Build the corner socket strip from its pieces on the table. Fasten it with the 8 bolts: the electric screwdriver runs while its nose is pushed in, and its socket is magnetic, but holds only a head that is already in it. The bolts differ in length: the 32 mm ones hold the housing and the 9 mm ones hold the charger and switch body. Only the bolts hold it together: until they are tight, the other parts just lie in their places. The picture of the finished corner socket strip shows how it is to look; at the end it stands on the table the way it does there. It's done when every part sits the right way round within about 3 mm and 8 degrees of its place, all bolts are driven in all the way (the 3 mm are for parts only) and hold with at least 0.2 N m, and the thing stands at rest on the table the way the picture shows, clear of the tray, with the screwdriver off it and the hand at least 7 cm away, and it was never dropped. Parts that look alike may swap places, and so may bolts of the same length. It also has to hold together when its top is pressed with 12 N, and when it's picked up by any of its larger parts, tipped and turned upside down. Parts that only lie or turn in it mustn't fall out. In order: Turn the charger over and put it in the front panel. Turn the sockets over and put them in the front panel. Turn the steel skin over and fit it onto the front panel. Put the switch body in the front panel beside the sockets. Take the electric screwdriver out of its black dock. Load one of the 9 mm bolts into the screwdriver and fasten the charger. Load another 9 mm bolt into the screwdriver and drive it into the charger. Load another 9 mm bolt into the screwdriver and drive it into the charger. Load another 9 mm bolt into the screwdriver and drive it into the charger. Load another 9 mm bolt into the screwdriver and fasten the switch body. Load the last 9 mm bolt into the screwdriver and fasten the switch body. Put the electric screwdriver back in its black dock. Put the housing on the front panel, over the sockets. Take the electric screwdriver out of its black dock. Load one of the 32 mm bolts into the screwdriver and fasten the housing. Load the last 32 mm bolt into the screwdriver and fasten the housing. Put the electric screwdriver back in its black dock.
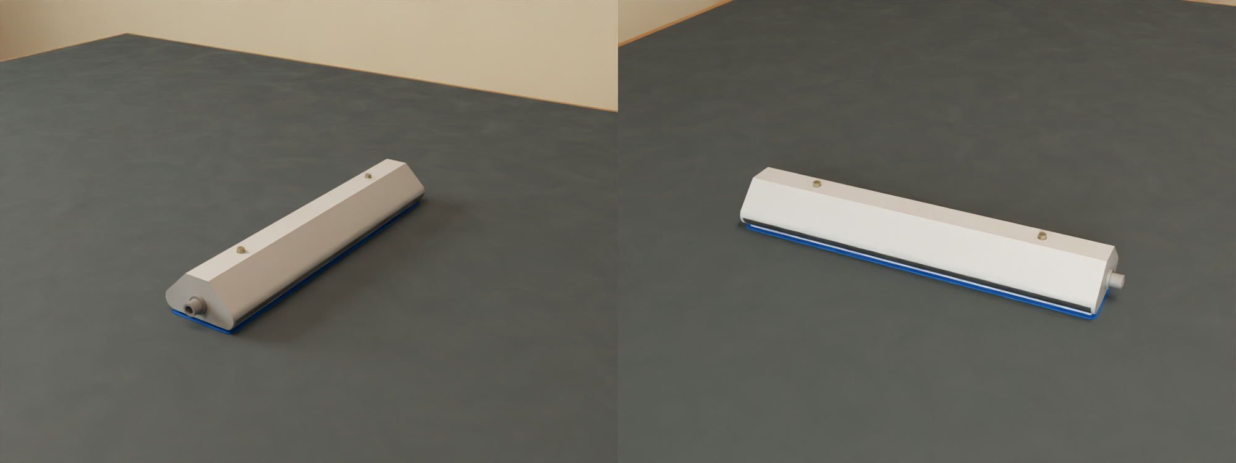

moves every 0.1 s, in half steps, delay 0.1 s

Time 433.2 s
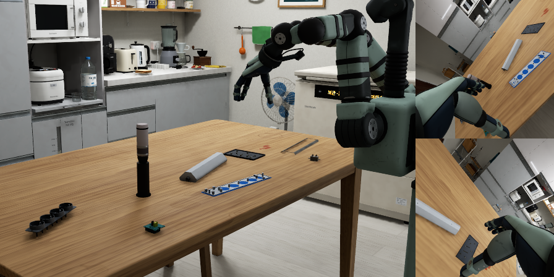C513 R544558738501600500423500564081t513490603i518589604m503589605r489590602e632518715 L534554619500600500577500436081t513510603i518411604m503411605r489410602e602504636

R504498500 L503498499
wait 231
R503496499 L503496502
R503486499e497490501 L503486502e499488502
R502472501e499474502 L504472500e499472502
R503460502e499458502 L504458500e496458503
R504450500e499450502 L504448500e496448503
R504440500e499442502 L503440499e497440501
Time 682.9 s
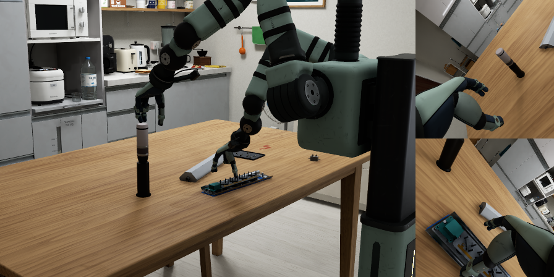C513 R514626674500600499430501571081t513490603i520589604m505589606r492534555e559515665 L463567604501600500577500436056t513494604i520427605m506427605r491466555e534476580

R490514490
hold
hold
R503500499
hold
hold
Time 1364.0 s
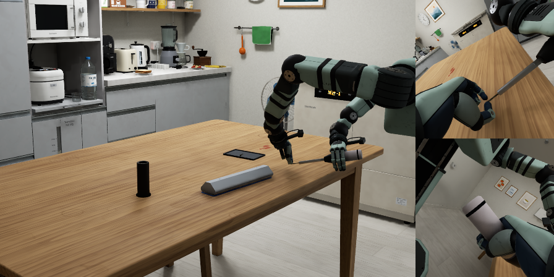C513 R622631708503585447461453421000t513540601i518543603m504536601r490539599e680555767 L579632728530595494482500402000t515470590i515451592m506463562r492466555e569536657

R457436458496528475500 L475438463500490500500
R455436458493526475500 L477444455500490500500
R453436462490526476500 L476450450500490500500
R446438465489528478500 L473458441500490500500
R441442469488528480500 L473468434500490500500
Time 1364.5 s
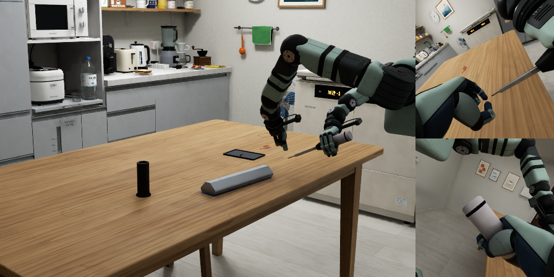C513 R610612697510580440430463439000t513540601i518543603m504536601r490539599e679551767 L572616718531595498492500400000t515470590i515451592m506463562r492466555e566520647

R439444470487528479500 L474476432500490500500
R434446474484528480500 L471484433500490500500e487484442
R432448478483528481500 L469490432500490500500
R432450482482528483500 L469494432498490499500
R431452484481528485500 L470496431498490499500t500502500i500499500
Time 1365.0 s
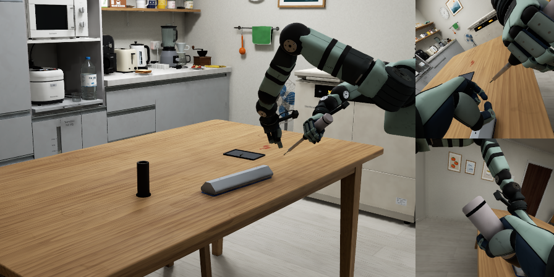C513 R593598689508569428411472463000t513540601i518543603m504536601r490539599e671551765 L564610701531595501502500400000t515470590i515451592m506463562r492466555e563513631

R432460487481528485500 L471500429500490500500
R434462491480528487500e468518484 L471500429500490500500
R435462493479528488500 L471498429500490500500
R437466497478528490500 L473498430500490500500
R439470502477528492500 L472498431500490500500
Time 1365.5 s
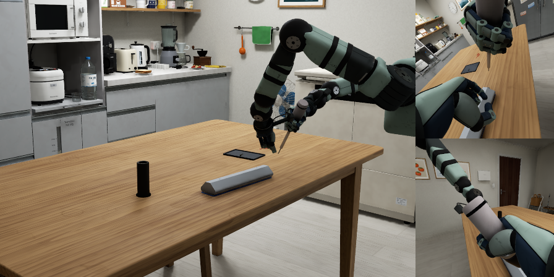C513 R574587686497554416402482491000t513540601i518543603m504536601r490539599e662553761 L556610682531595504511500401003t514472590i515450592m506463562r492466555e562510616

R442474506476528493500 L466498437500488500500
R443476507475528495500 L458500449499486502500
R447478509476528498500 L453502469499482502500
R449478513476528498500 L457502494498478499500
R454480516475528500500 L461504512498476499500
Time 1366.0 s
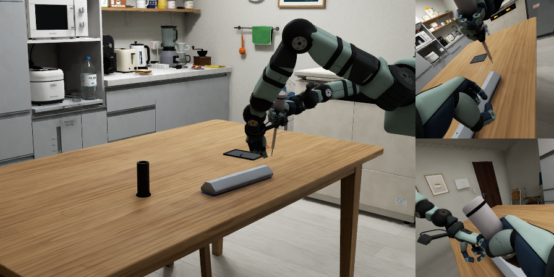C513 R557580687478534409403489519000t513540601i518543603m504536601r490539599e656559757 L545610668530595508524501403003t514472590i515450592m506463562r492466555e562510605

R460484519477528501500 L462504527500474500500
R462486518476528502500 L460502535502474501500
R466488520476528505500 L461502538502474501500
R471494518476526505500 L465502533499476502500
R478498520478526506500e494544478 L471502527499480502500
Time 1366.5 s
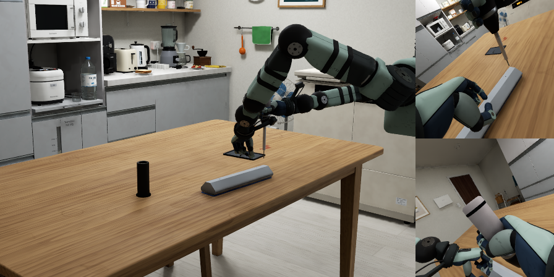C513 R544576691455512412411496545000t513540601i518543603m504536601r490539599e653567752 L534612675528595515545500411003t514472590i515450592m506463562r492466555e560514608

R486506513485520506500 L478502522499484502500
R490518506494510503500 L485500519500488500500
R494518499 L490500513500492500500
R500510496500500500500
R503498499
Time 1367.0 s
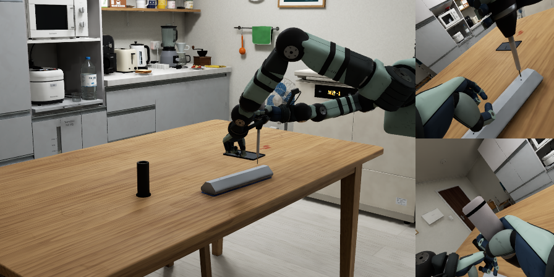C513 R539579694443500418418500557000t513540601i518543603m504536601r490539599e651575748 L527613680526595518557500418003t514472590i515450592m506463562r492466555e559516613

hold
hold
hold
hold
hold
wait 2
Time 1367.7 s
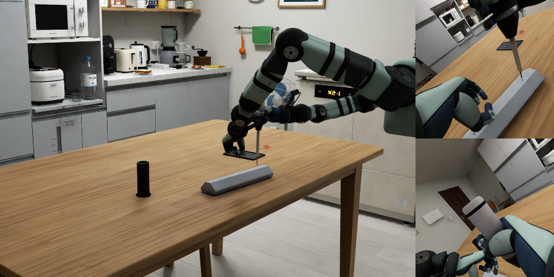C513 R539579694443500418418500557000t513540601i518543603m504536601r490539599e651575748 L527613680526595518557500418003t514472590i515450592m506463562r492466555e559516613

hold
hold
hold
hold
hold
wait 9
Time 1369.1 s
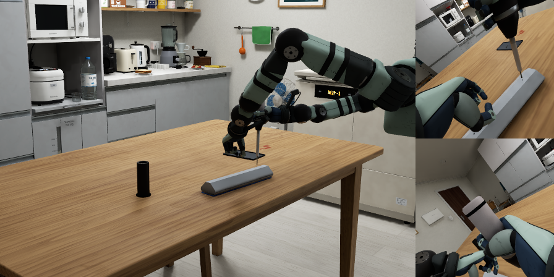C513 R539579694443500418418500557000t513540601i518543603m504536601r490539599e651575748 L527613680526595518557500418003t514472590i515450592m506463562r492466555e559516613

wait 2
R504498500
R503500499
R503502499
R503502499
R504502500
R504504500
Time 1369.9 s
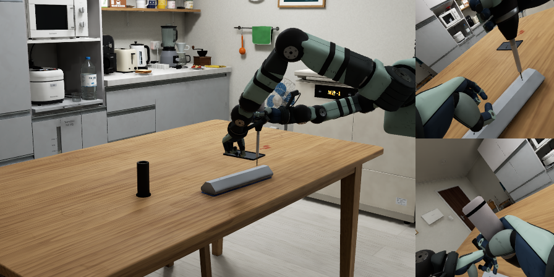C513 R539580694443500418418500557000t513540601i518543603m504536601r490539599e651575747 L527613680526595518557500418003t514472590i515450592m506463562r492466555e559516613

R504504500
R503504499
R503504499
R503504499
hold
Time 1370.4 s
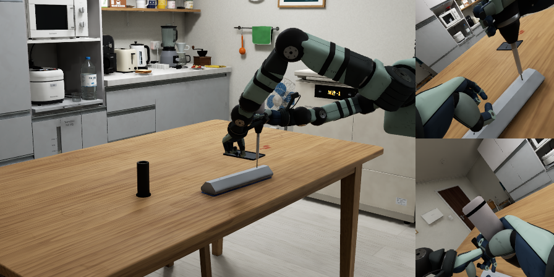C513 R539582694443500418418500557000t513540601i518543603m504536601r490539599e651576747 L527613680526595518557500418003t514472590i515450592m506463562r492466555e559516613

R504502500
hold
hold
hold
hold
